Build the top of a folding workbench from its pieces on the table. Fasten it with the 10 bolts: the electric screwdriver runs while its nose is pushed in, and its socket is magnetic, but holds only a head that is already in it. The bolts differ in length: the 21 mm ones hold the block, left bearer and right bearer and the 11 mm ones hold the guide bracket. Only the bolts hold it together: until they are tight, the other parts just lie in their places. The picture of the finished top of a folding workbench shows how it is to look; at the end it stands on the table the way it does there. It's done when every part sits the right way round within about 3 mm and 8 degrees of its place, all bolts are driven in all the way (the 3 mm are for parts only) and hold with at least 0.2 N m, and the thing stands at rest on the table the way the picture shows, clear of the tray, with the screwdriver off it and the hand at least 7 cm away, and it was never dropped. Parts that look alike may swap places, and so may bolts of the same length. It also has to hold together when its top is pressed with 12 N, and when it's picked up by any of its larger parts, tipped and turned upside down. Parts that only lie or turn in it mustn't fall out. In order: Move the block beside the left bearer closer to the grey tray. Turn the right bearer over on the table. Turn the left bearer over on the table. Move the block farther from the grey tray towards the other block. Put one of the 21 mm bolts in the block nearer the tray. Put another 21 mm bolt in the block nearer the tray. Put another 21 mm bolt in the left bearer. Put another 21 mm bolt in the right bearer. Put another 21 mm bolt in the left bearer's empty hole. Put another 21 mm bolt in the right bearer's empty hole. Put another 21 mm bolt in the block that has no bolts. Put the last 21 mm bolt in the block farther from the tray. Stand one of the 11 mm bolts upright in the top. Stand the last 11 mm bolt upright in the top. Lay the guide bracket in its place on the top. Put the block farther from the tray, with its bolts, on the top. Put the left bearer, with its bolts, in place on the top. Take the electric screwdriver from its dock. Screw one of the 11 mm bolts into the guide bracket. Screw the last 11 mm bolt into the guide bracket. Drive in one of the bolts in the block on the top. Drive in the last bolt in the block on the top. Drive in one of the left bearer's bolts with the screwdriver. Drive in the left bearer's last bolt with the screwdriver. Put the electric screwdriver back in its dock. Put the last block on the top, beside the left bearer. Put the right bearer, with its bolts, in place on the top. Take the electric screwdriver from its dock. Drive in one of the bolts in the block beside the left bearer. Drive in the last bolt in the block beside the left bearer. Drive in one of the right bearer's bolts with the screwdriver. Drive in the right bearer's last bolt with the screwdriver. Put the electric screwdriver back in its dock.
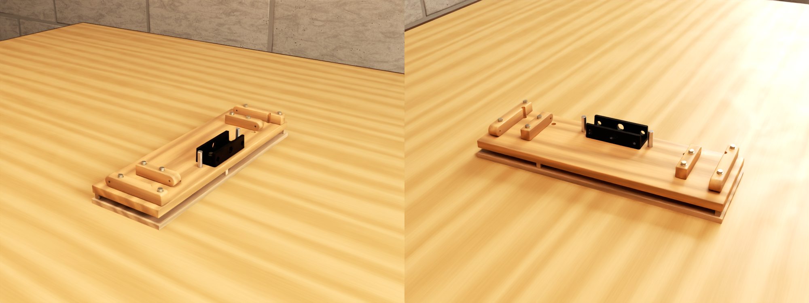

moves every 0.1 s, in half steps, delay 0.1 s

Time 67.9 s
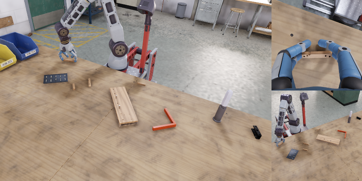C536 R389687590504595530599499489016t518479645i518511643m482548647r482453646e451561596

R497496490550504496500
R498498488550504496500
R500500487551504493500
R500500487551504493500
R498502488551504493500
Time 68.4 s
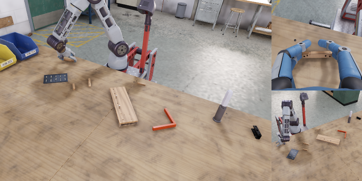C536 R389686589510572569599500486016t518479645i518511643m482548647r482454647e438568580

R498502488551504493500
R498504488548504493500
R500506490545504492500
R499508493538502493500
R499508496529502495500
